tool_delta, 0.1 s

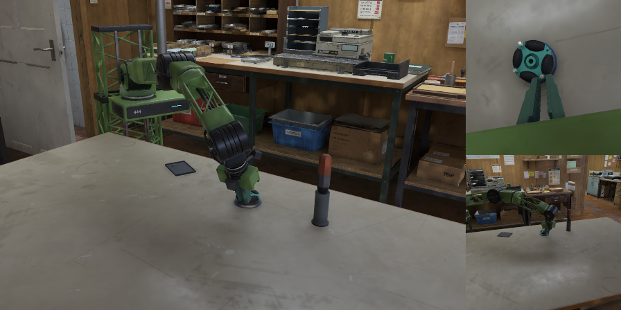R 39 575 1146, 20 90 38, 85 3 -52, 12. Base. Camera 599, 0 35 94, 100 0 0

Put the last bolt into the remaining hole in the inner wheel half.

R501500498 B500500500
